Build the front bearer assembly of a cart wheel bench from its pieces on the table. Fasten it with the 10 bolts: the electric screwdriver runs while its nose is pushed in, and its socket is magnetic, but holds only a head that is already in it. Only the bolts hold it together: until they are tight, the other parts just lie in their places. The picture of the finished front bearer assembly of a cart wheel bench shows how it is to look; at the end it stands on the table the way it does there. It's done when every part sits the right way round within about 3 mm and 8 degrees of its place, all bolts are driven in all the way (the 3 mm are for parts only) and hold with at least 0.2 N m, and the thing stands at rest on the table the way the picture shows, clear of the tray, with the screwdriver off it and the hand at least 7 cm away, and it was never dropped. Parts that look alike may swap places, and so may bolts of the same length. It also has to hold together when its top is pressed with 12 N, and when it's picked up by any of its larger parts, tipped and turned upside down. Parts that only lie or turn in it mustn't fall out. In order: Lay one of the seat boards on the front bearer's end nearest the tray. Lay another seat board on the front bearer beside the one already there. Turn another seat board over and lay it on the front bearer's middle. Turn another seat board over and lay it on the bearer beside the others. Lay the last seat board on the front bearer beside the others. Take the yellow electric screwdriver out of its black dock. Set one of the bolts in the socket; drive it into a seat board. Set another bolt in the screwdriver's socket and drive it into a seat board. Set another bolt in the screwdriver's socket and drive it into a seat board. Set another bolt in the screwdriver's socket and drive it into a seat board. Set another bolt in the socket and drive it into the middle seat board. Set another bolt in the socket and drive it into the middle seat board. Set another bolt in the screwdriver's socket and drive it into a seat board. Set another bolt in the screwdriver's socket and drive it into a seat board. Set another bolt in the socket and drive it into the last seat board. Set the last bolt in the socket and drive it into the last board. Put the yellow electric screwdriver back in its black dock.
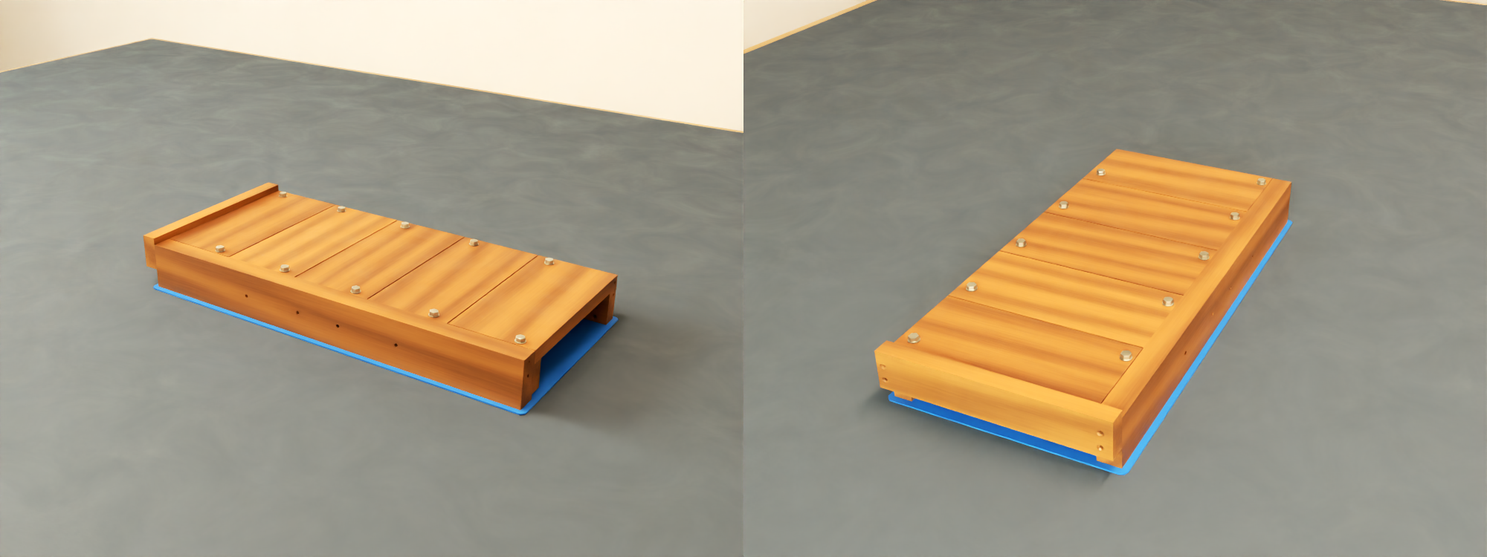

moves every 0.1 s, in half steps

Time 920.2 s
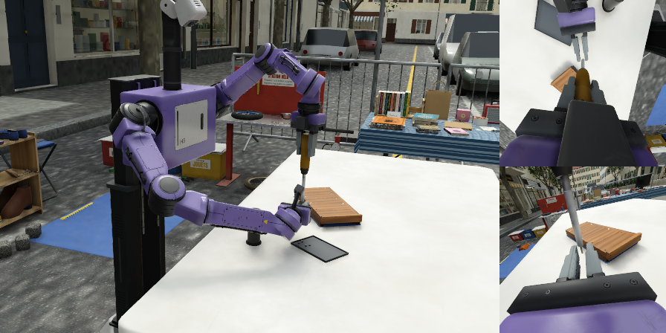C516 R544636614532508594595502468014e445611556 L544594614501600500421501561030e515527692

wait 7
R498500499
hold
R496500492 L500494500
R493498483 L500488500
R490498472499500508500 L504480508
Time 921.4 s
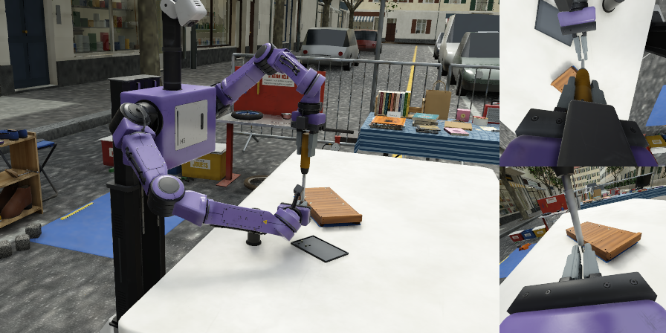C516 R544636613532508594595502468010e445611556 L544594614501600500421501561029e515527692

R489498463499502521500 L509474518
R491502463500506544500e492466472 L520478536
R498504468498510569500 L532492557
R504506474498518590500 L545508576e523500564
R507508479496524602500 L552522591
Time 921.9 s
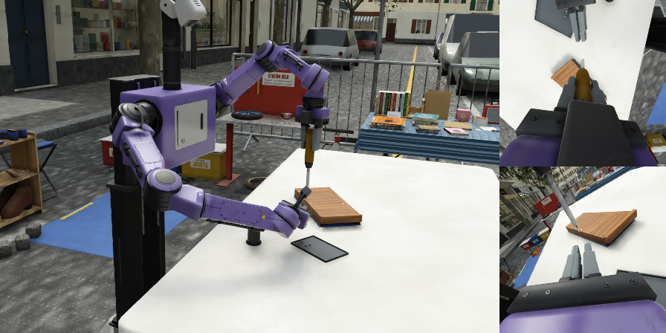C516 R543636606532520592586534462010e444604551 L549591622502600500421501561029e517525699

R506510481497530606500 L552530593
R506508481497536606500 L545534586
R507510479495542604500 L533536566
R507508479493548603500 L525536546
R507510477492554601500 L513532525
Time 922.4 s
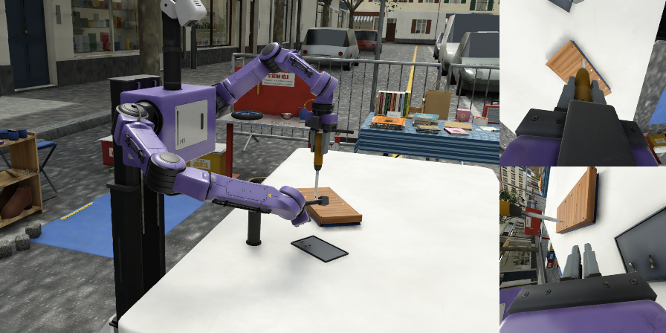C516 R544639602530548583526579445010e447591547 L558599638501600500421501561029e521527712

R507508477493560597500 L507526511
R507508477492566594500 L501516503
R507506477490572589500
R507506477489576585500
R505506478486580580500
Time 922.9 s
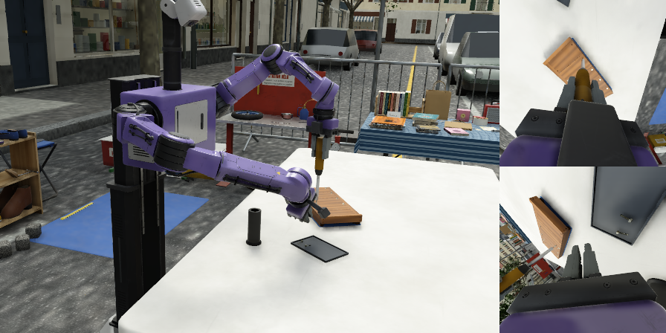C516 R546640597525572565445566448010e453577548 L559602640501600500421501561029e522528713

R506506477486586575500
R506506477483590572500
R506506477483592566500
R506504477480596561500
R506504475478598554500
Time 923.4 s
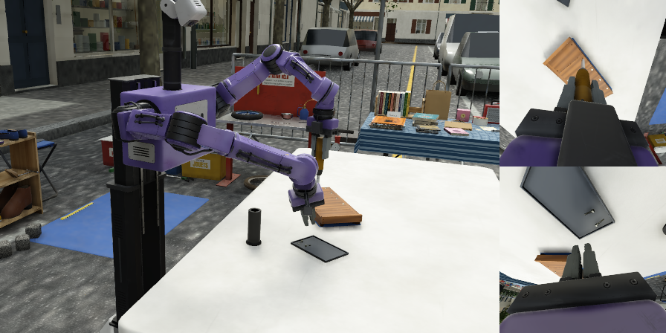C516 R547641592518590540402521498010e460565555 L559602640501600500421501561029e522528713

R506502477476600549500
R504502474476602542500
R506500475473604537500
R506506477474598529500
R504514480474586523500e535482560
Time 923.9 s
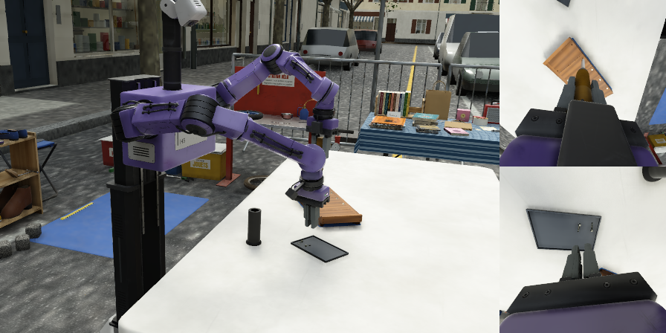C516 R549642586509599512424499565010e468557566 L559602640501600500421501561029e522528713

R501528485480562515500 Le503504503
R501538492487540508500
R499540496492520504500
R501536498
R501524498
